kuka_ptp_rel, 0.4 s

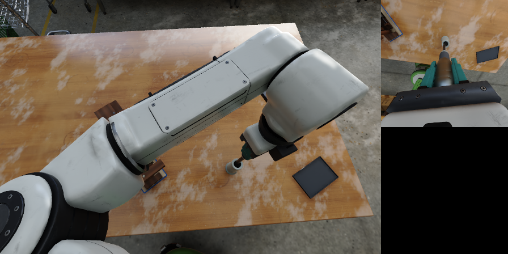R joints -82 73 94 121 -76 -96 96, 647 108 299, -3 -4 -100, 70 -71 1, 35. Torso joints 568. Base. Head 20 68. Camera 496 215 704, 35 13 -93, 34 -94 0

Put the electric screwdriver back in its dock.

PTP_REL {A1 0.79, A2 -1.73, A3 2.77, A4 -0.84, A5 2.91, A6 1.51, A7 1.80}
GRIP(1.1)
